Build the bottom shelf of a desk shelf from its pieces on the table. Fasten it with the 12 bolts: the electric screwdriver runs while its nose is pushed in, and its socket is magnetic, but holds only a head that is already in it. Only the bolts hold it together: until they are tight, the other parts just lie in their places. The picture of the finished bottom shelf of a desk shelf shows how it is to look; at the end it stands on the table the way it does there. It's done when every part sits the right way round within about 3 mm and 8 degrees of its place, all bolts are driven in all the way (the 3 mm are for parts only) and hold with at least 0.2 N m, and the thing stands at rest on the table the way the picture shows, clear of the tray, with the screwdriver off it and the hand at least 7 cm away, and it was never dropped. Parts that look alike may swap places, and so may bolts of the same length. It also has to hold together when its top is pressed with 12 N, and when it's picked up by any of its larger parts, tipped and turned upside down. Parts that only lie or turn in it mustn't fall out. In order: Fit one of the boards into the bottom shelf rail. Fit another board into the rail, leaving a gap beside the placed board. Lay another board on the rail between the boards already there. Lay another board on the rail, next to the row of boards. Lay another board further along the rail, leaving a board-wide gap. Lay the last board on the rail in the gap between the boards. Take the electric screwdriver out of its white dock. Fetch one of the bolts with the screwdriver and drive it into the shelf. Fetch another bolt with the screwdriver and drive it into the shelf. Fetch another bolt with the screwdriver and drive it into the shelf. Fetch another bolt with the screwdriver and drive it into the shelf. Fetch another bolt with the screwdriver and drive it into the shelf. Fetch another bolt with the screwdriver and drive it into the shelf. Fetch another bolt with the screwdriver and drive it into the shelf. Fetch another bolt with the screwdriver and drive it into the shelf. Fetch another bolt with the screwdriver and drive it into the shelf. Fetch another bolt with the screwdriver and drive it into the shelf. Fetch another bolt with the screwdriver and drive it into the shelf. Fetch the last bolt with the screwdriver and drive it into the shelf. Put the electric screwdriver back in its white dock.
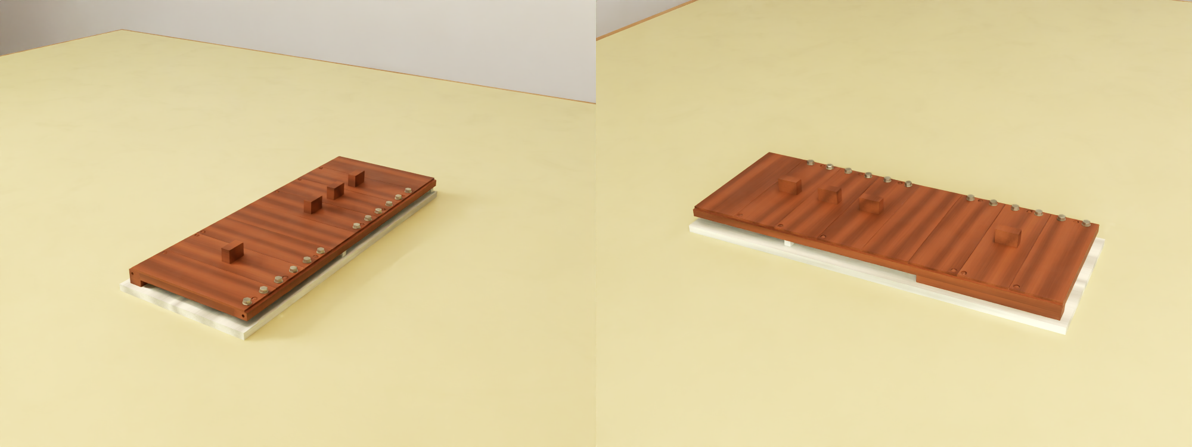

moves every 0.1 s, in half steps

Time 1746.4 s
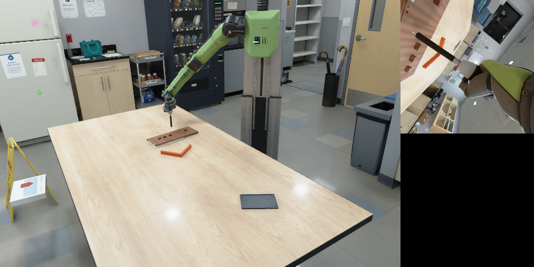C523 R437642696449501414586501449000t535564602i521538568m506537567r491534561e489585748

R510494464503494500500i501507491m499509491 B500500454
R511492459502494499500 B500500464
R510492454503494498500i500507490 B500500474
R510492451504494499500 B500500484
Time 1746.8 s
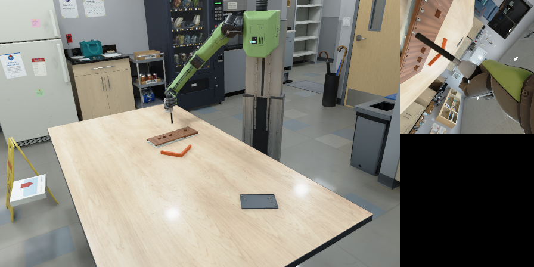C523 R437641705443502418582501443000t535564602i520538568m505537567r491534561e493584761

R510490451503494500500
R511488456502494499500
R510490464502496499500
R508494478
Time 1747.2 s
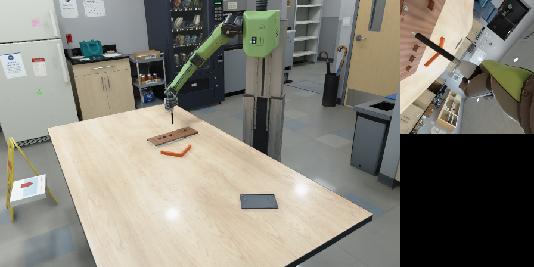C523 R439639697445503417583502445000t535564602i520538568m505537567r491534561e492582764

R505496491
Rm500509490
hold
R500498500502500499500
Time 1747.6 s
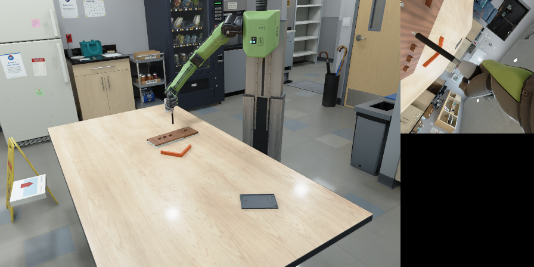C523 R440639696445502416584502445000t535564602i520538568m505537567r491534561e492581764

hold
hold
hold
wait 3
R502504499502502499500
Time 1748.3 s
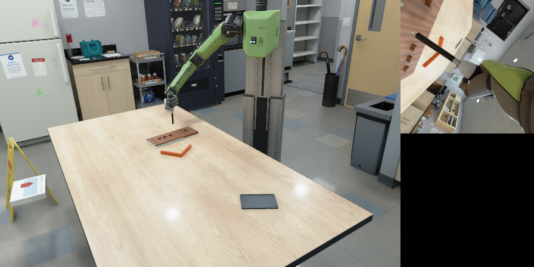C523 R440639696445503416584502445000t535564602i520538568m505537567r491534561e492581764

R502514499503506500500
R502522499503510500500i501506490
R502524499504510499500
R502518499
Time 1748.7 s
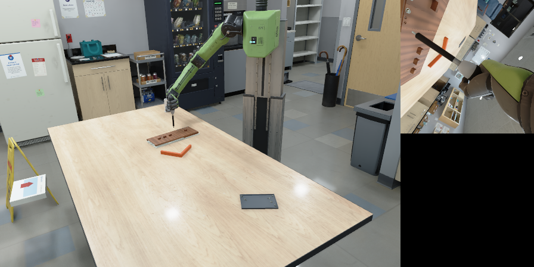C523 R440643696440504420580503440000t535564602i520538568m505537567r491534561e494584763

R502506499502504499500m501509491
R500502500
hold
hold
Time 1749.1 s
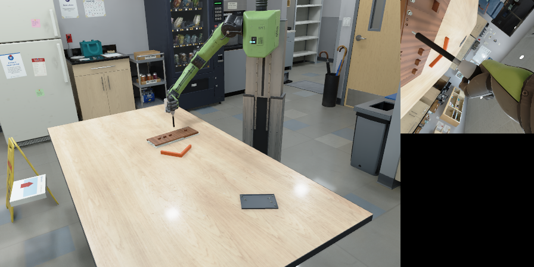C523 R440644696440504420580503440000t535564602i520538568m506537567r491534561e495584763

hold
hold
Rm500509491
hold
hold
Rm499509490
hold
hold
hold
R500498500
hold
hold
Rm500509491
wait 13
Rm501509491
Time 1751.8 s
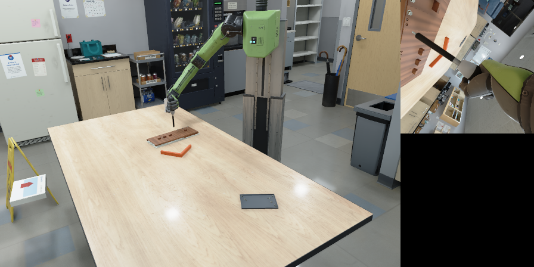C523 R440644696440504420580503440000t535564602i520538568m505537567r491534561e495584763

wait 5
Rm500509491
hold
hold
Rm499509490
hold
hold
hold
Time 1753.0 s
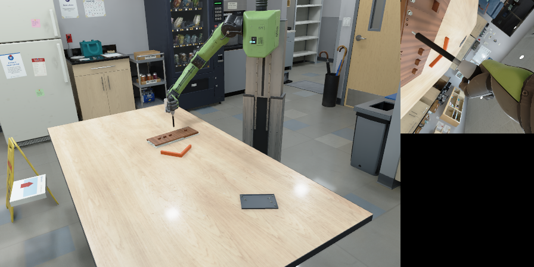C523 R440644696440504420580503440000t535564602i520538568m505537567r491534561e495584763

hold
hold
hold
hold
Rm500509491
Ri501507491
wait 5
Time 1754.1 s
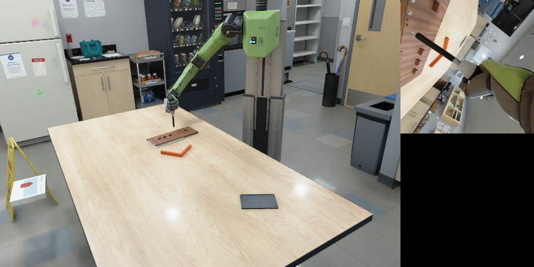C523 R440644696440504420580503440000t535564602i520538568m505537567r491534561e495584763

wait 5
Ri501507490
Rm501509490
hold
hold
hold
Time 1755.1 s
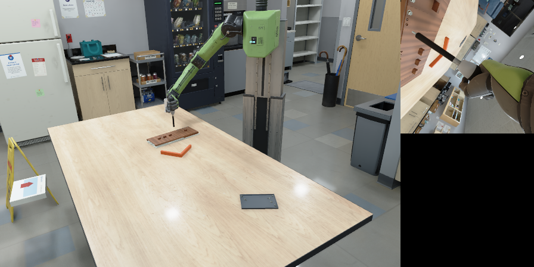C523 R440644696440504420580503440000t535564602i520538568m506537567r491534561e495584763

hold
hold
Rm500509491
hold
hold
Rm499509490
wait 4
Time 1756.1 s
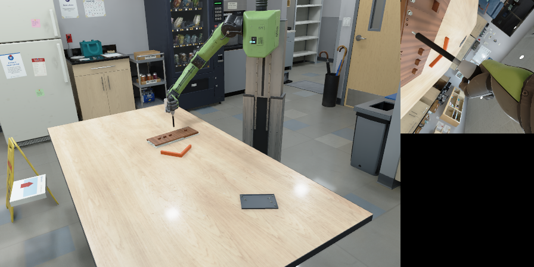C523 R440644696440504420580503440000t535564602i520538568m505537567r491534561e495584763

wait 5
Ri500506490
Rm500509491
hold
R503502500
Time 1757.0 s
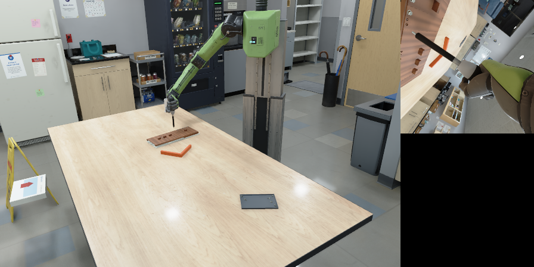C523 R440644696440504420580503440000t535564602i520538568m505537567r491534561e495584763

R504508499500504500500
R506514498500506500500
R505516496502506499500i501506490
R503512498502506499500
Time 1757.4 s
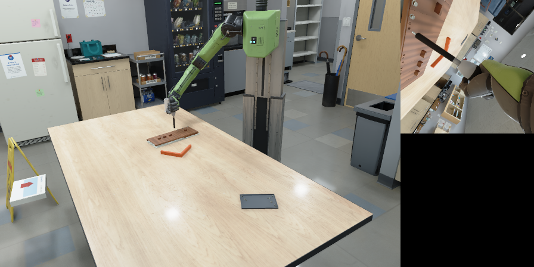C523 R441646696437504422578503437000t535564602i520538568m505537567r491534561e496586762

R503506498
hold
Rm501509490
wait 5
Rm500509491
hold
hold
hold
Rm499509491
hold
hold
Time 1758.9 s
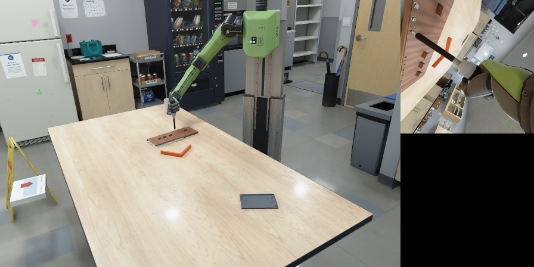C523 R441647695436504423577503436000t535564602i520538568m505537567r491534561e497587762

hold
hold
hold
hold
hold
Rm500509490
hold
hold
hold
hold
hold
Rm501509491
hold
hold
hold
hold
hold
hold
Rm500509491
hold
hold
Rm499509490
Ri501506490
hold
hold
hold
hold
hold
hold
hold
Rm500509491
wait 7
Ri501507490m501509491
hold
hold
hold
hold
hold
Rm500509490
hold
Rm499509490
hold
hold
hold
hold
hold
hold
R500500500
R500502503500502500500
R500504503m500509491
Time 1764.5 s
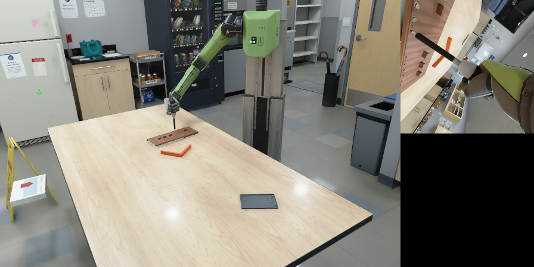C523 R441648696436504423577503436000t535564602i520538568m505537567r491534561e497587762

R500504500500502500500
hold
hold
R500500500502500499500
R501500502
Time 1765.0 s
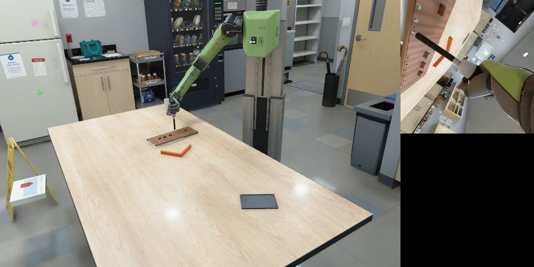C523 R441648696435503424576503435000t535564602i520538568m505537567r491534561e498588761

hold
R500500503
R498500501
R497498500
R499500498
